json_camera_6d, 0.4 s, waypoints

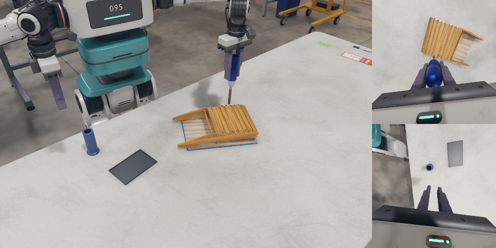R -390 -66 934, 0 78 63, 51 54 -67, 22. L 180 -194 1175, 0 78 63, -82 36 -44, 37. Base. Camera 809, 0 -77 -63
{"right": {"position": [-0.390, -0.066, 0.934], "rotation": [0.862, -0.322, 0.391, 0.507, 0.543, -0.670], "gripper": 0.022}, "left": {"position": [0.180, -0.194, 1.175], "rotation": [0.568, 0.517, -0.641, -0.823, 0.361, -0.438], "gripper": 0.037}, "base": [0.000, 0.000, 0.000]}

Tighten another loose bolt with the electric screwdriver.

{"right": {"position": [-0.390, -0.066, 0.934], "rotation": [0.862, -0.323, 0.391, 0.507, 0.542, -0.670], "gripper": 0.022}, "left": {"position": [0.168, -0.190, 1.177], "rotation": [0.534, 0.531, -0.657, -0.845, 0.340, -0.412], "gripper": 0.027}, "base": [0.000, 0.000, 0.000]}
